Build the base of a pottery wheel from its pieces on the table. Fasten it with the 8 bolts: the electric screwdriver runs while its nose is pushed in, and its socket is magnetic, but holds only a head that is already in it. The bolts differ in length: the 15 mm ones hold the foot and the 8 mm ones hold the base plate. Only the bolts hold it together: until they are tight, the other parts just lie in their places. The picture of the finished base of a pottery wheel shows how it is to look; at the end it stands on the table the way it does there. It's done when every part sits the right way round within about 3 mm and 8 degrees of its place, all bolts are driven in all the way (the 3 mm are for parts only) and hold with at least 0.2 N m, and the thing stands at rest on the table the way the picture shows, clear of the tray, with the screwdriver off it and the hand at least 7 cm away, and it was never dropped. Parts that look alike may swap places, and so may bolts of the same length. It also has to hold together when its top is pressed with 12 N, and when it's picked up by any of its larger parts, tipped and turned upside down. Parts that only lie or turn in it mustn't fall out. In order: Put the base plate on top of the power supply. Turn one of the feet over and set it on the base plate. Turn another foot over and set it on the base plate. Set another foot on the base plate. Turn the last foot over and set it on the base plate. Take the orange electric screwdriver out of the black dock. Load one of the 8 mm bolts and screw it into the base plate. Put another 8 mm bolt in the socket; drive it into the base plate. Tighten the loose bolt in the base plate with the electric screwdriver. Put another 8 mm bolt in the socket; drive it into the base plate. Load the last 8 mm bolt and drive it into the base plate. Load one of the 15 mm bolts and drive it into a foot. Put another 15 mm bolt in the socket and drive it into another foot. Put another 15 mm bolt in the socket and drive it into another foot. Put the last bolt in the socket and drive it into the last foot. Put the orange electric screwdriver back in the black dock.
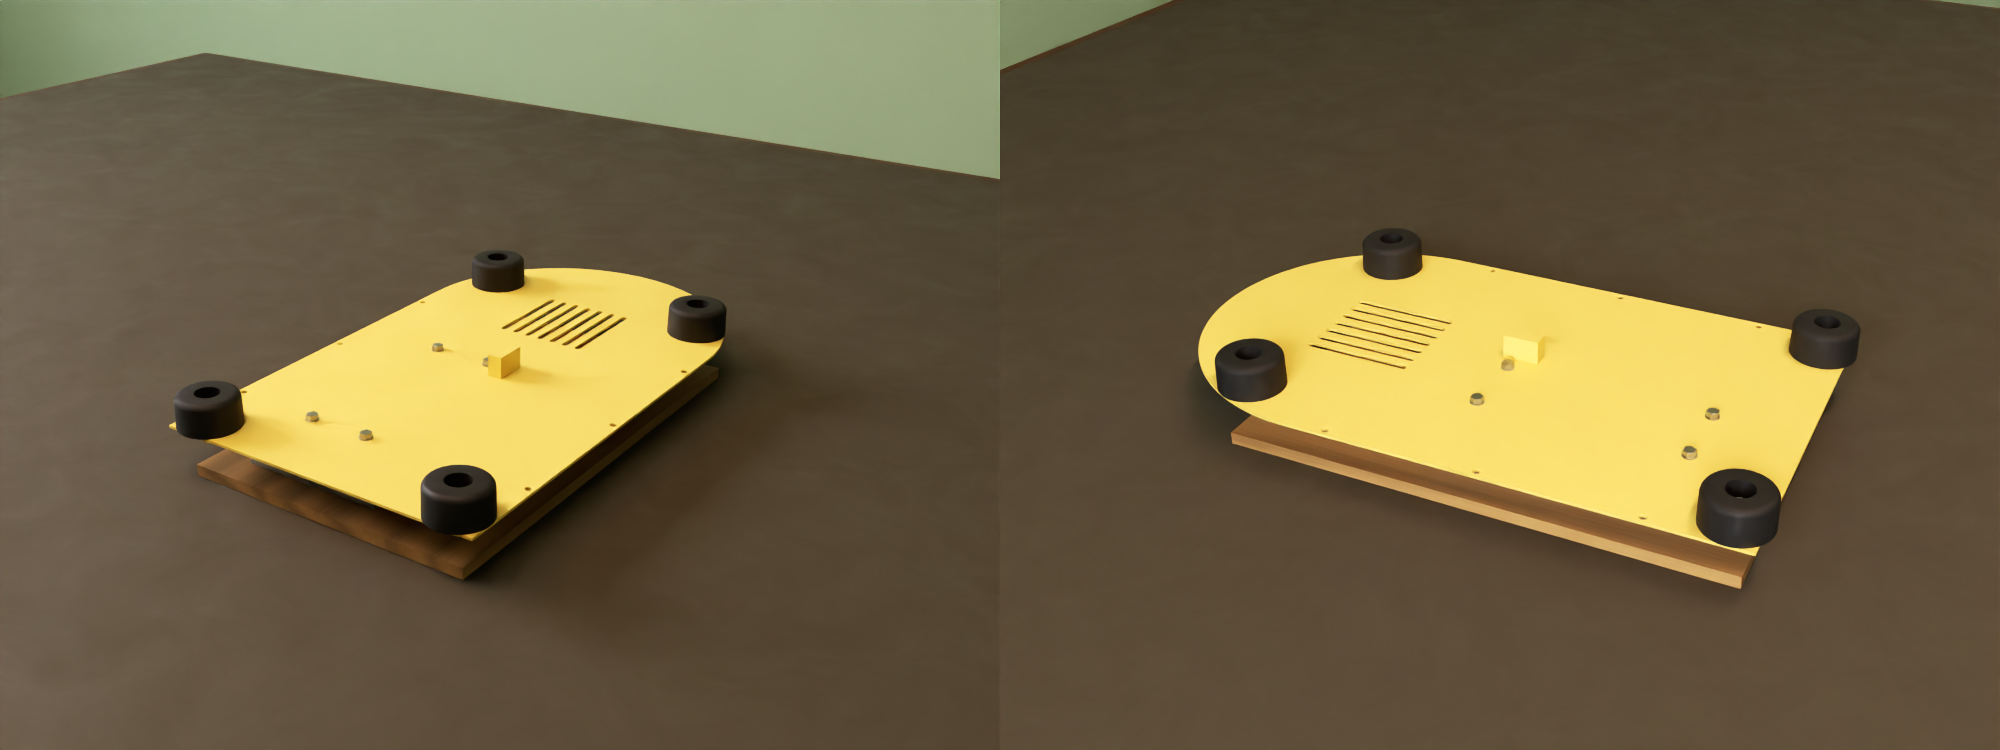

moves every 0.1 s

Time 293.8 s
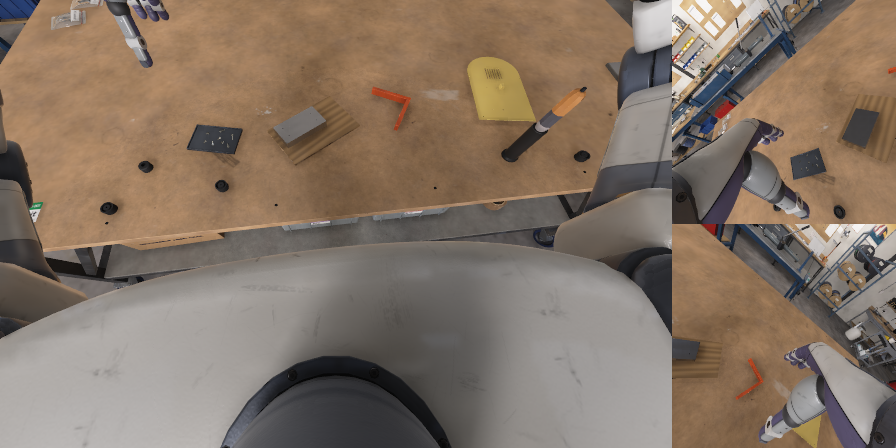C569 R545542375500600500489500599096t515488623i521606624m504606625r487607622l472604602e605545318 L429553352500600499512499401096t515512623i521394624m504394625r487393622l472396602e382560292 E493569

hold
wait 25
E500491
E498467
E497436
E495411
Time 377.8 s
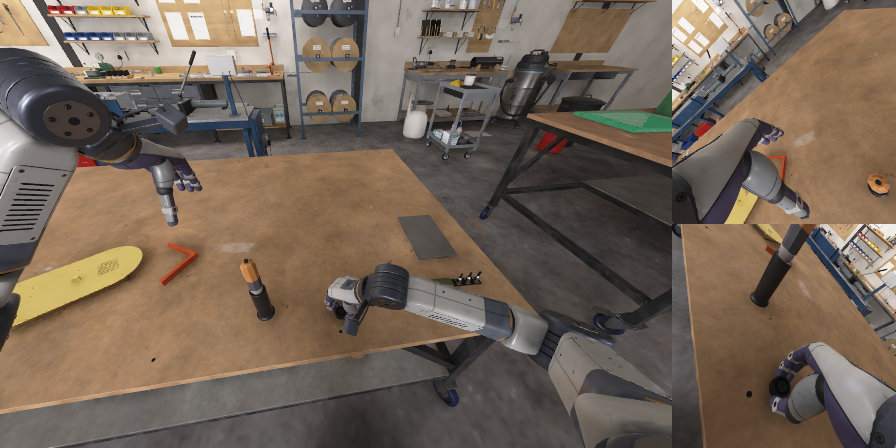C540 R503641329500600501422499563025t516526624i524566625m506566625r490543556l478542551e602603293 L426560342500600499514499401096t515512623i521394624m504394625r487393622l472396602e380568281 E492540

R500487500
R500479500
R500469500
R500461500
R499454501e496481518
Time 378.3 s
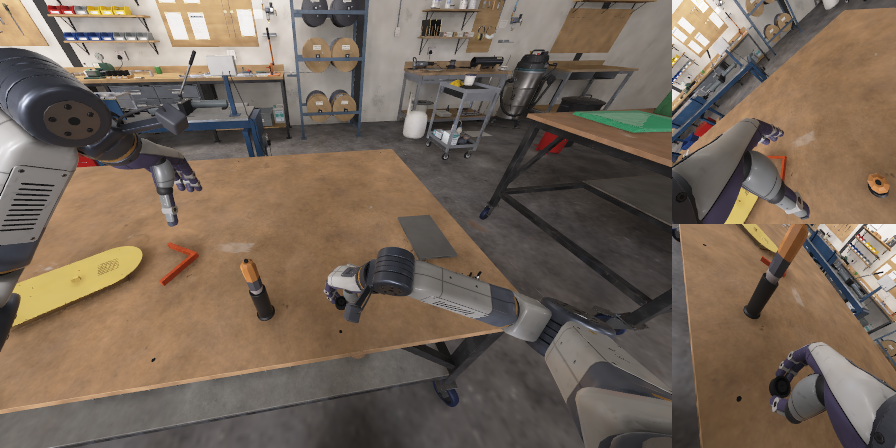C540 R503626329499600501422499563025t516526624i524566625m506566625r490543556l478542551e602600296 L426560342500600499514499401096t515512623i521394624m504394625r487393622l472396602e380568281 E492540

R499451500
R500449500
R500447500
R500445500
R500446499
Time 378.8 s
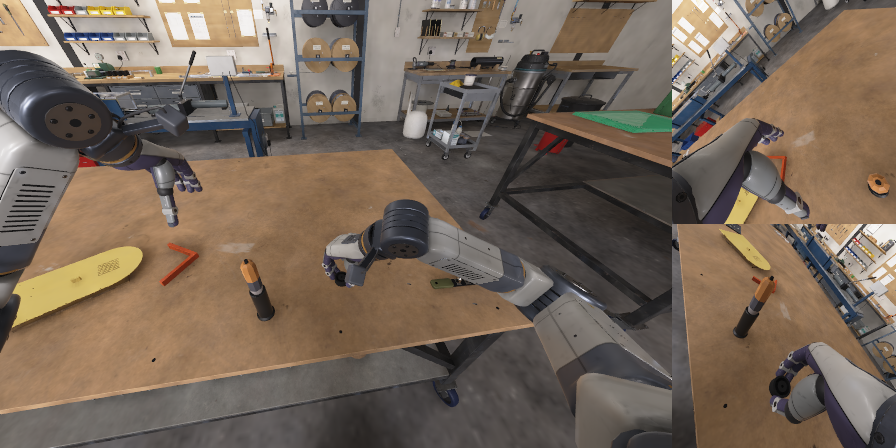C540 R503600329499600501422499563025t516526624i524566625m506566625r490543556l478542551e598589306 L426560342500600499514499401096t515512623i521394624m504394625r487393622l472396602e380568281 E492540

R500446500
R500447500
R500451501
R499459500
R499470500
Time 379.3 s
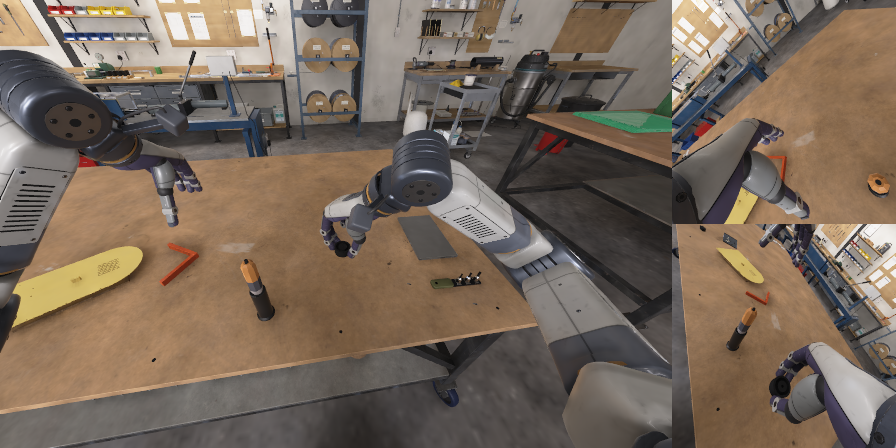C540 R503577329499600501422499563025t516526624i524566625m506566625r490543556l478542551e592576316 L426560342500600499514499401096t515512623i521394624m504394625r487393622l472396602e380568281 E492540

R500480500
Rt501515496
R500497500m500493498
hold
hold
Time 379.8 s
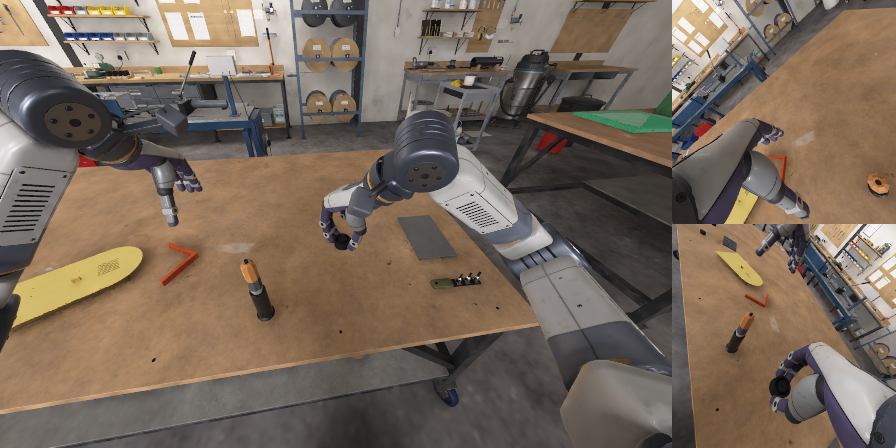C540 R503573329499600500422499563025t516526624i524566625m507566625r490543556l478542551e590573317 L426560342500600499514499401096t515512623i521394624m504394625r487393622l472396602e380568281 E492540

hold
B500501500
B500505500
B500510500
B500516500
B500523500
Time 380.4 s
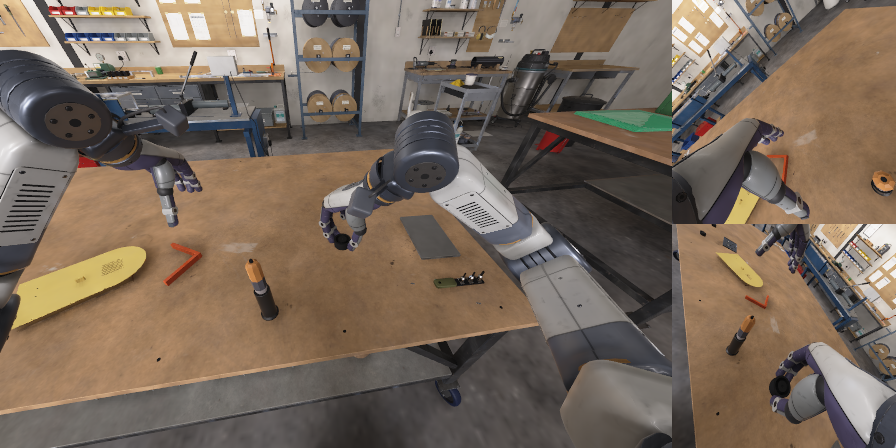C540 R503573329499600500422499563025t516526624i524566625m507566625r490543556l478542551e590573317 L426560342500600499514499401096t515512623i521394624m504394625r487393622l472396602e380568281 E492540

B500528500
B500533500
B500538500
B500543500
B500547500
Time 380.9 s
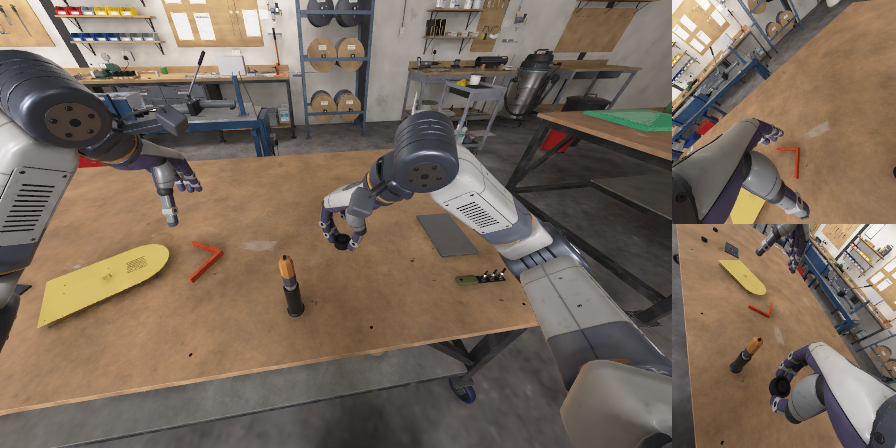C540 R503573329499600500422499563025t516526624i524566625m507566625r490543556l478542551e590573317 L426560342500600499514499401096t515512623i521394624m504394625r487393622l472396602e380568281 E492540

B500551500
B500555500
B499560500
B499563500
B500565500
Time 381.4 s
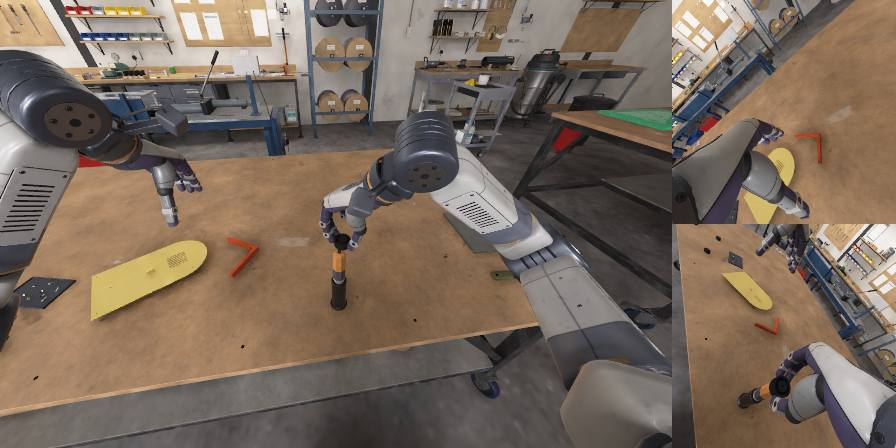C540 R503573329499600501422499563025t516526624i524566625m507566625r490543556l478542551e590573318 L426560342500600499514499401096t515512623i521394624m504394625r487393622l472396602e380568281 E492540

R500500501 B500567500
B500569500
B500571500
B500573500
B499572501
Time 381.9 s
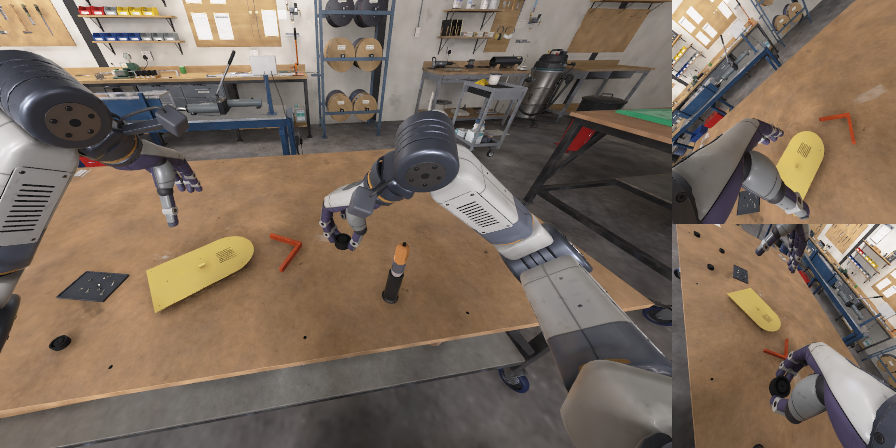C540 R503573329499600501422499563025t516526624i524566625m507566625r490543556l478542551e590573317 L426560342500600499514499401096t515512623i521394624m504394625r487393622l472396602e380568281 E492540

B499572500
B500572500
Rt502515496 B500571500
B500571500
B500570500
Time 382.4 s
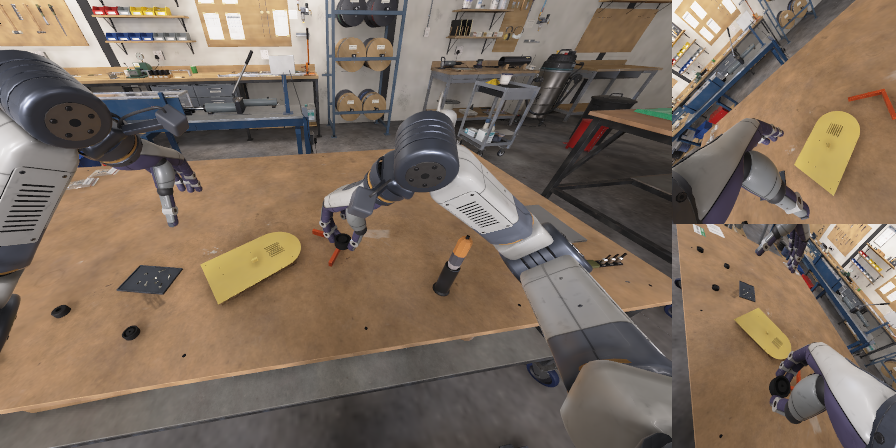C540 R503573329499600500422499563025t516526624i524566625m507566625r490543556l478542551e590573317 L426560342500600499514499401096t515512623i521394624m504394625r487393622l472396602e380568281 E492540

B500567500
B500564500
B499560500
R501500500t501514496 B499557500
B500553500
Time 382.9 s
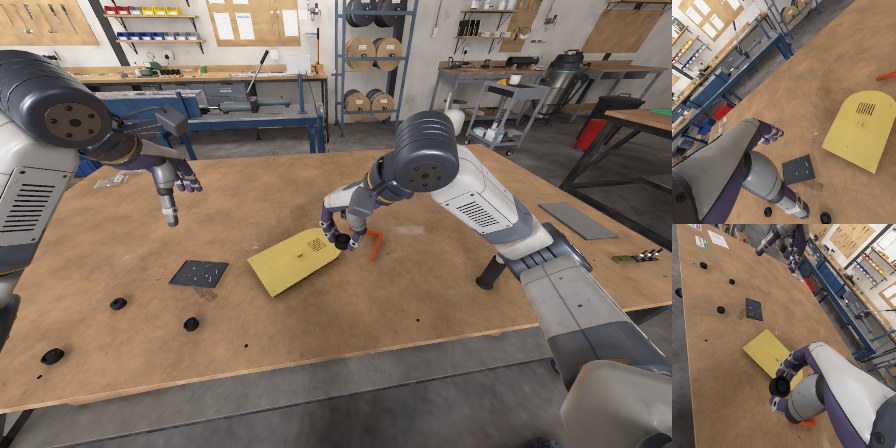C540 R503573329500600501422499563025t516526624i524566625m507566625r490543556l478542551e588573317 L426560342500600499514499401096t515512623i521394624m504394625r487393622l472396602e378568281 E492540

B500550500
B500545500
B500541500
B500536500
B500530500
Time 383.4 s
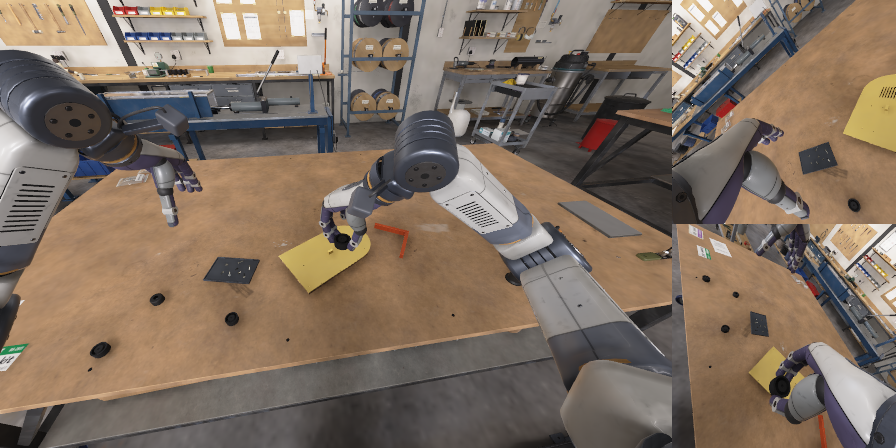C540 R503573329500600501422499563025t516526624i524566625m507566625r490543556l478542551e591573318 L426560342500600499514499401096t515512623i521394624m504394625r487393622l472396602e381568281 E492540

B500525500
B500519500
B500514500
B500508500
hold
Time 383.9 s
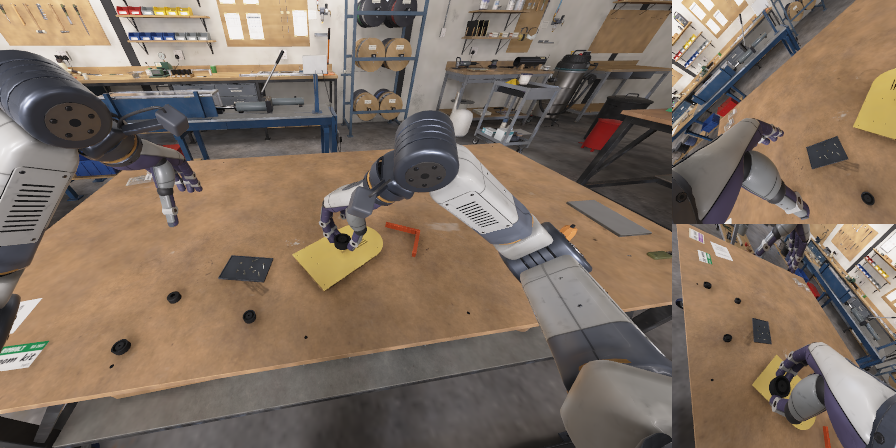C540 R503573329500600501422499563025t516526624i524566625m507566625r490543556l478542551e591573318 L426560342501600499514499401096t515512623i521394624m504394625r487393622l472396602e381568281 E492540

hold
hold
Rt500514496
hold
Rt500514497
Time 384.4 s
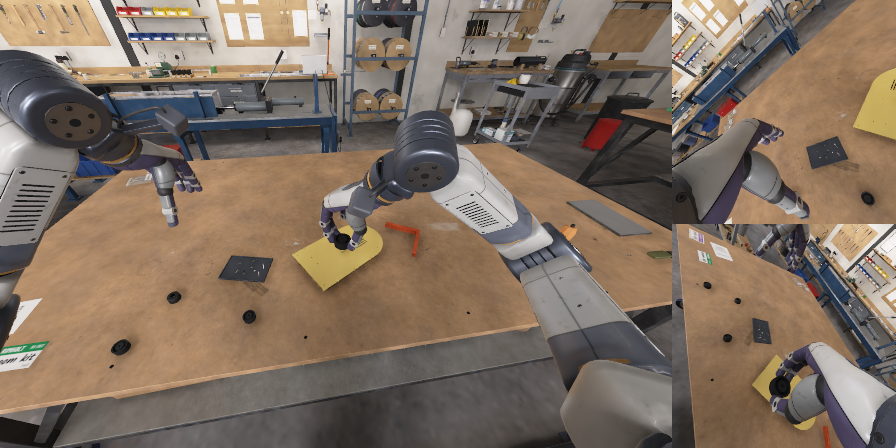C540 R503573329499600501422499563025t516526624i524566625m507566625r490543556l478542551e590573317 L426560342500600499514499401096t515512623i521394624m504394625r487393622l472396602e380568281 E492540

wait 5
Rt501515496
hold
hold
hold
Lr500503501
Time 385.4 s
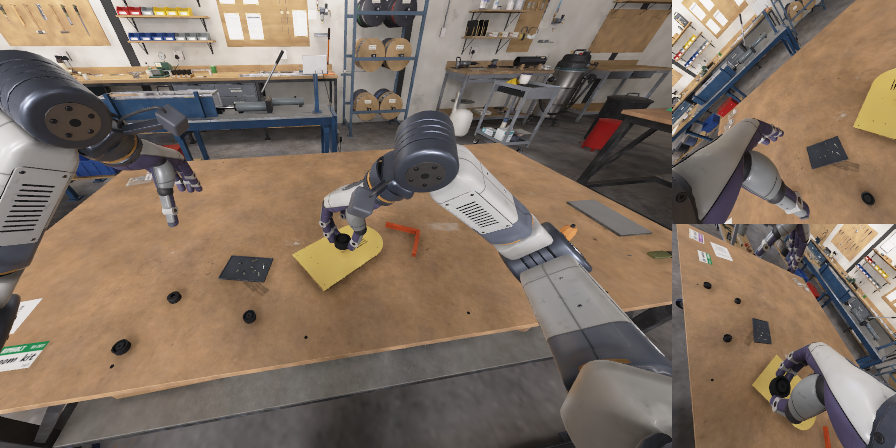C540 R503573329499600501422499563025t515526624i524566625m507566625r490543556l478542551e590573317 L426560342500600499514499401096t515512623i521394624m504394625r487393622l472396602e380568281 E492540

Li501500500m501500500r500525500l501510505
Li502500500m502500500r501555484l504540505
Rm499492497 Lr502559458l507562484
Li502500500r502539446l506552457
Rt502514496 Lr502514465l503525456
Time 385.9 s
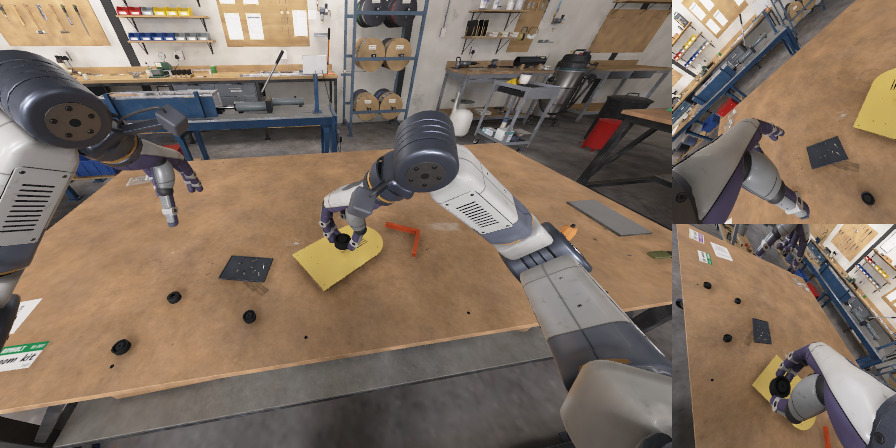C540 R503573329499600501422499563025t515526624i524566625m506566625r490543556l478542551e590573317 L426560342500600499514499401096t515512623i523395624m506394625r489458583l478458588e380568281 E492540

Lr501502487l500503472
Lr500500498l500500493
Lr500499496l500500496
Rt500514497m500493498
R500500501500500501500 L501501500499499499500t500499500m500501500r500500498
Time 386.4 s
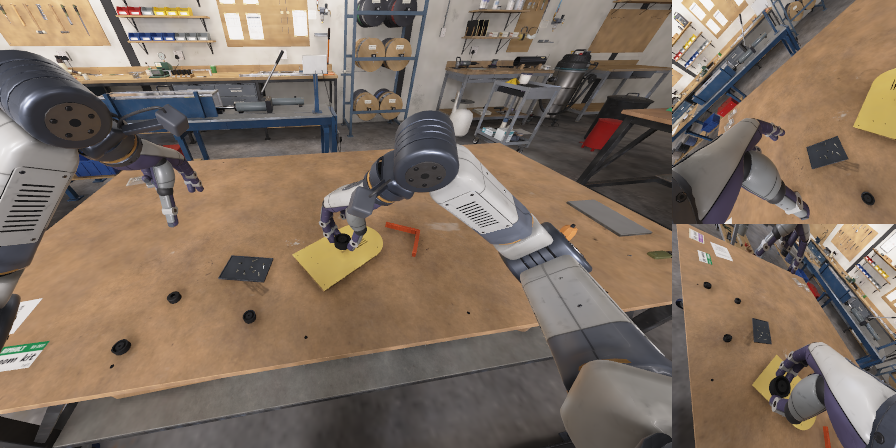C540 R503573329499600501422499563025t516526624i524566625m506565625r490543556l478542551e590573317 L426560342500600499514499401096t515512623i524395624m506394625r490460567l478461560e380568281 E492540

R499502503499501504500 L503502501498498497500r500500499e500498500
R499504506497502508500m500493497 L505505503496495494500t500498500i500503501e499495500
R498507509494503513500 L508509505493491490500t500498501i500502501m500502500e498492500
R497510513492505518500 L512513506490488486500t500495501i500503501m500501500e497490499
R496512517491506522500t501515496 L515515507488486482500t500491502i500504501m500503500r500500499l501499499e496488498
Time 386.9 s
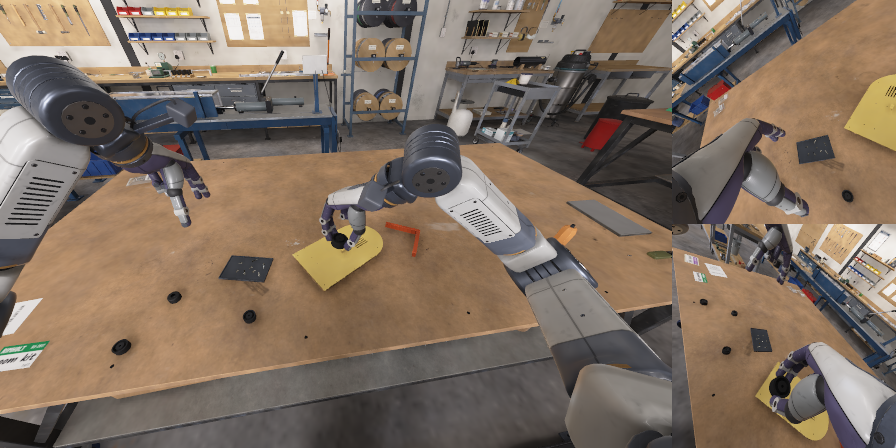C540 R502576332483598494426491567025t516526624i524566625m506565625r490543556l478542551e595580313 L430564343514599491524487404096t515509624i524397625m506396625r490460566l478461560e380565282 E492540

R496514518490507525500i499494499 L515518507487484480500t500484503i499508502m500506501r500500497l501499498e494488496
R496516518490507526500 L516519506486483479500t501474502i499513502m500513501l501500497e494489495
R495515518490507526500 L516519507486482478500t501476501i499512502m500512501r500500497l501500497e495493495
R495515518490507526500i499493498 L516519506486482478500t501472497i499514500m500514499r500500497
R495517517489507527500 L516521506486482478500t500485497i500509499r500500497l501500498
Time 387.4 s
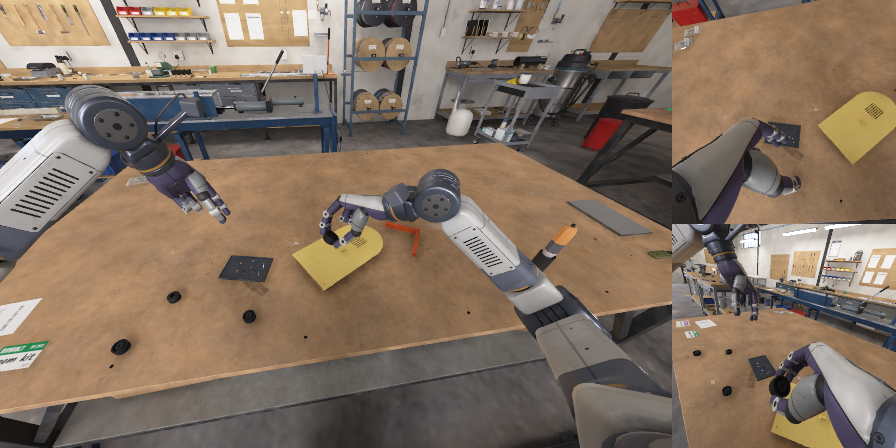C540 R498582341442579482442474577025t516526624i524566625m506565625r490543556l478542551e600598299 L439572346552583478540454421051t516478626i523413628m506410626r490460563l479461556e378561280 E492540

R495517517489507527500t500514496 L517521506486483479500t499519498i501497497m501500499r500500502l500500503
R495518518489507526500 L517522506486483479500t499525500r500499504
R494517518490507526500 L518521505485483479500t499522500i501493499
R493517517490507526500 L517521504485483479500t500506499i501500500m500501500r500500502l500500502
R493517517490507526500 L518521504486483479500i500502500
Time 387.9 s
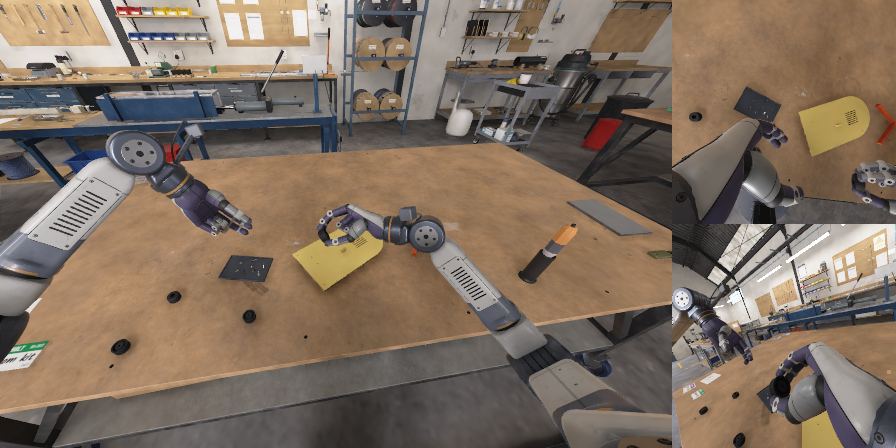C540 R494589349411541480465468588025t515526624i524566625m506565625r490543556l478542551e595615285 L449581349583552481537422449069t515495625i524411625m507411625r490459566l479461559e380573279 E492540

R492517516490507525500 L518521504486483479500t500497500i500501500m500501500
R490516514490506523500 L518521504486483479500t501487500i499506500m500506500r500500499l500500499
R488514511492505519500 L518520504486483479500t501478498i499511500m499511499r500500497l500500497e501523488
R486510507494504514500 L519520503486483480500t502468494i499517499m499516497l501500497
R486506504496503509500 L520518503488484481500t501474494i499515498m500515497r500500497
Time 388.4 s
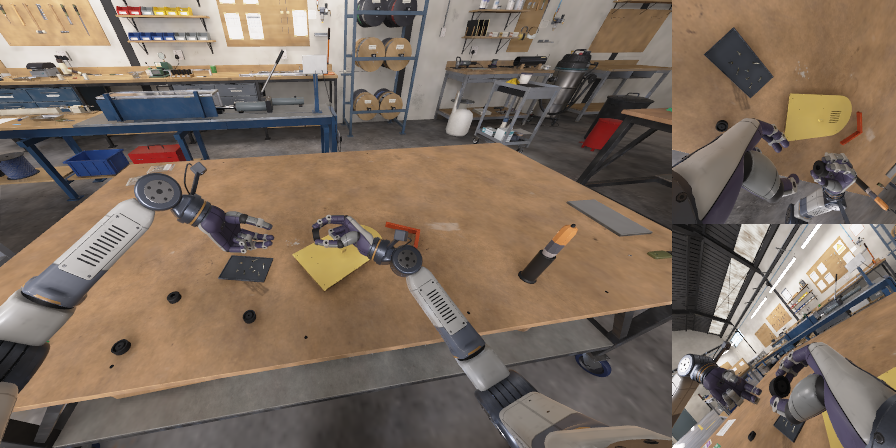C540 R488595356401505485484473595025t515526624i524566625m506565625r490543556l478542551e580628274 L459590352599516501516404479035t516473623i523423625m506423624r490460564l479461557e381585275 E492540

R489503501 L523515503490487485500t499514502i501496500m500496501r500500502l500500502
R493501500 L526511503493491489500i501491501m500492503l500500502
R497500499500500500500 L527507503496495493500m500491502
L523504503498497496500l500500501
L516501503
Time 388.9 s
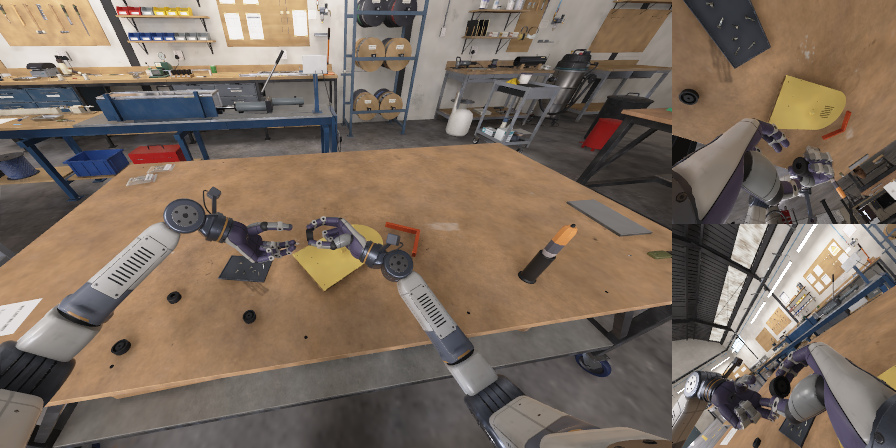C540 R485596356401501486486474596025t515526624i524566625m506565625r490543556l478542551e576630274 L471595354599499514501400492051t515486625i524420625m506420625r490460566l479461559e385593274 E492540

L510500502
hold
hold
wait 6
Lt500499500
L503500500
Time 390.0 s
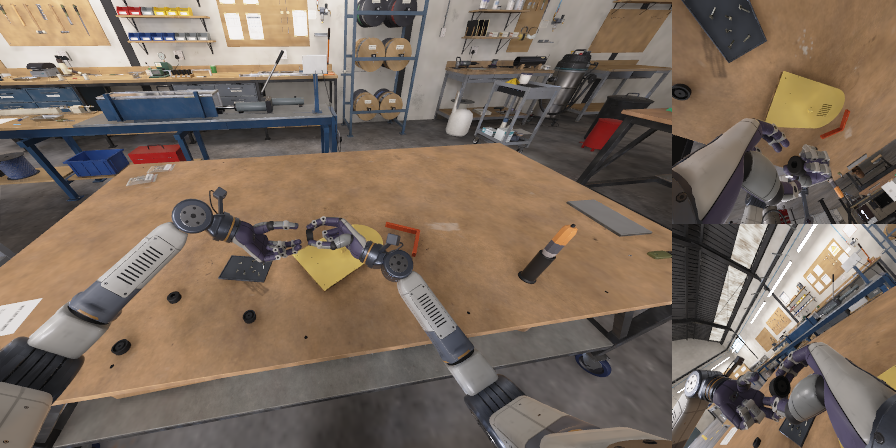C540 R485596356401501486486474596025t515526624i524566625m506565625r490543556l478542551e576630274 L474595354599499515501400492052t515487625i524420625m506420625r490460566l479461559e387593276 E492540

L506500501t500498500i500502500m500502500
L510501501t500495500
L513502501t500490499i500504500m500504500r500500498l500499498
L513501501t500500499i500501500m500501500r500500501l500500501
L512500501t500503500l500500501
